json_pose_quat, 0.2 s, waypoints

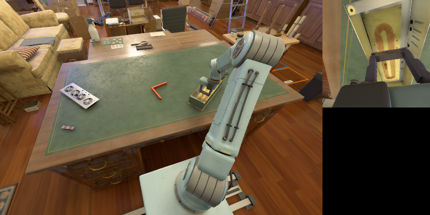R 500 -311 837, -2 1 -100, 83 55 -1, 51. Base. Camera 13 162 1414, 62 -20 -76, -30 -95 0
{"arm": {"position": [0.500, -0.311, 0.837], "rotation": [0.009, -0.473, -0.881, -0.001], "gripper": 0.051}, "base": [0.000, 0.000, 0.000]}

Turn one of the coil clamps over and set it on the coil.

{"arm": {"position": [0.501, -0.312, 0.800], "rotation": [0.005, -0.471, -0.882, 0.002], "gripper": 0.042}}
